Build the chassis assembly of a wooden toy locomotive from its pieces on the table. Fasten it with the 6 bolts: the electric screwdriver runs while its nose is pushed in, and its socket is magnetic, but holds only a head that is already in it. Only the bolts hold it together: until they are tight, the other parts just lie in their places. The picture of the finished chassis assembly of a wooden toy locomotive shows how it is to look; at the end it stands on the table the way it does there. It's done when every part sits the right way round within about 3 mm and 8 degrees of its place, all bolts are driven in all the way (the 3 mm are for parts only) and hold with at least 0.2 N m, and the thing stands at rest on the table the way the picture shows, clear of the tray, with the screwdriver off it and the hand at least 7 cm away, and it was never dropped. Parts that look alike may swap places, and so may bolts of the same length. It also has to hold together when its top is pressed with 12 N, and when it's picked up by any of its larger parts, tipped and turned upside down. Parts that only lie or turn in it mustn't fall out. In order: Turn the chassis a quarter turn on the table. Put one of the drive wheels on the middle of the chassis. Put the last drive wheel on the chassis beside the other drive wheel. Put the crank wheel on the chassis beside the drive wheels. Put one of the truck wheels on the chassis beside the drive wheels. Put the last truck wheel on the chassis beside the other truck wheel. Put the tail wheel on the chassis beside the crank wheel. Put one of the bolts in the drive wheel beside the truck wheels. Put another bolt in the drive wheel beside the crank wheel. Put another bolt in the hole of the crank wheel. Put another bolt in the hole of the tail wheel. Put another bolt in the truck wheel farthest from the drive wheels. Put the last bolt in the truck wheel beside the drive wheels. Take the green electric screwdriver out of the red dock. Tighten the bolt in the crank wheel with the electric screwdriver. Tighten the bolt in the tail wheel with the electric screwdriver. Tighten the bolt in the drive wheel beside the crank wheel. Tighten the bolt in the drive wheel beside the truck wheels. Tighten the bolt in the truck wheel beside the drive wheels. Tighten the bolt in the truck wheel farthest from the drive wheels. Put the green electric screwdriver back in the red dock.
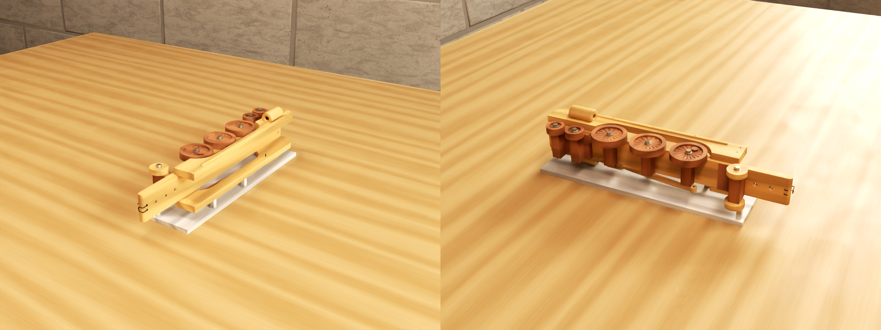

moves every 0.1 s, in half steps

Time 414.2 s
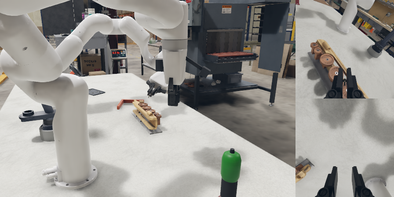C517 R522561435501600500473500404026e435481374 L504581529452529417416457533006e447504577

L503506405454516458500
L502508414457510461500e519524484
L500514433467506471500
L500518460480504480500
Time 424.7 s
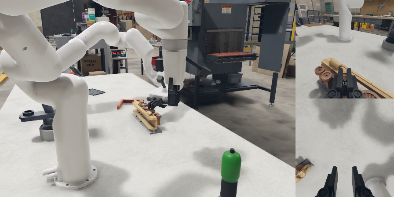C517 R522561435501600500473500404026e435481374 L505590509450515415413497550006e454516578

L500504500
L500504500
L500504500
hold
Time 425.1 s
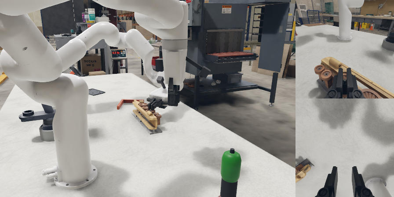C517 R522561435501600500473500404026e435481374 L505591509450515415413497550006e454516578

L500504500
hold
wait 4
Le494518548
hold
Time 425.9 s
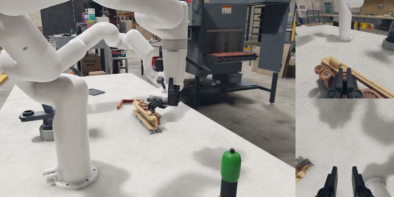C517 R522561435501600500473500404026e435481374 L505591509450515415414497550007e454518581

hold
hold
R500500500 L500500500
hold
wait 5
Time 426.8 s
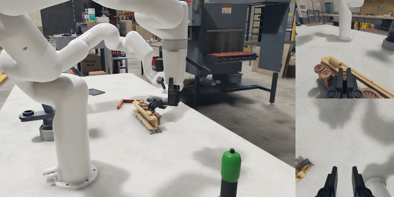C517 R522561435501600500473500404026e435481374 L505592509450515415413497550006e454519584

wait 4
L501500498500500500505
hold
hold
hold
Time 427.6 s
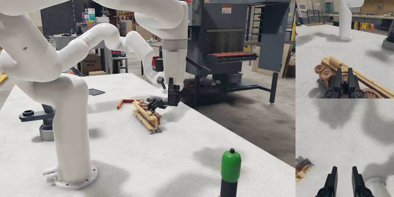C517 R522561435501600500473500404026e435481374 L505591509450515415413497550011e454519584

L499500502
L499496502
L500490500
L500484500
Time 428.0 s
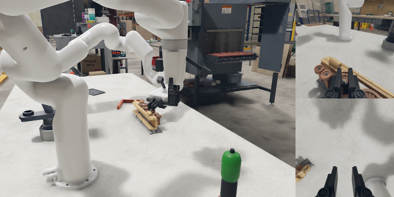C517 R522561435501600500473500404026e435481374 L505591509450515415413497550011e454518584

L500480500
L502484501
L501488498
L500494500
